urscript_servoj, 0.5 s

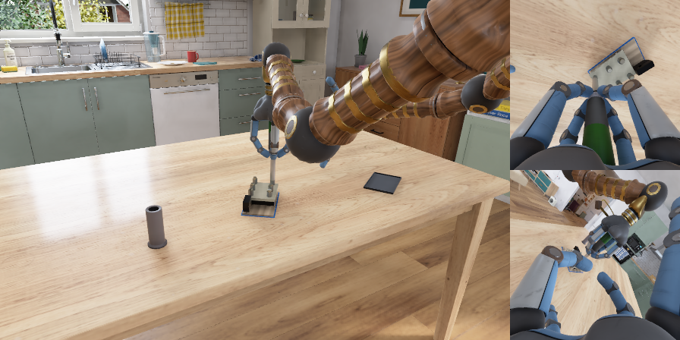R joints 54 50 -74 51 138 -94 -14, 713 -283 194, 0 100 0, 100 0 0, 19, tips 0 -19 162, 146 0 157, 0 20 163, -146 0 158. L joints -9 47 -31 69 23 -111 -6, 745 -74 140, 0 1 -100, -71 71 1, 17, tips 0 20 176, 18 0 176, -1 -17 175, -19 2 176. Torso joints 382. Base. Camera 19 726 524, 66 -65 -38, -70 -71 0
servoj([0.9422, 0.8800, -1.2893, 0.8815, 2.4157, -1.6422, -0.2474]) # right
rq_move(230) # right
set_thumb([0.000, -0.019, 0.162]) # right
set_index([0.146, 0.000, 0.157]) # right
set_middle([0.000, 0.020, 0.163]) # right
set_ring([-0.146, 0.000, 0.158]) # right
servoj([-0.1536, 0.8143, -0.5361, 1.2122, 0.3996, -1.9312, -0.0978]) # left
rq_move(232) # left
set_thumb([0.000, 0.020, 0.176]) # left
set_index([0.018, 0.000, 0.176]) # left
set_middle([-0.001, -0.017, 0.175]) # left
set_ring([-0.019, 0.002, 0.176]) # left
set_torso([0.382])
set_base([0.000, 0.000, 0.0000])

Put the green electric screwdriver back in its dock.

servoj([0.9483, 0.8785, -1.2907, 0.8921, 2.4142, -1.6390, -0.2434]) # right
rq_move(229) # right
set_middle([0.000, 0.020, 0.162]) # right
set_ring([-0.145, 0.000, 0.158]) # right
servoj([-0.1529, 0.8204, -0.5322, 1.2381, 0.4017, -1.9629, -0.0915]) # left
rq_move(252) # left
set_thumb([0.000, 0.007, 0.168]) # left
set_index([-0.004, 0.000, 0.162]) # left
set_middle([0.000, 0.003, 0.162]) # left
set_ring([0.003, 0.000, 0.161]) # left
set_base([0.000, 0.000, 0.0001])
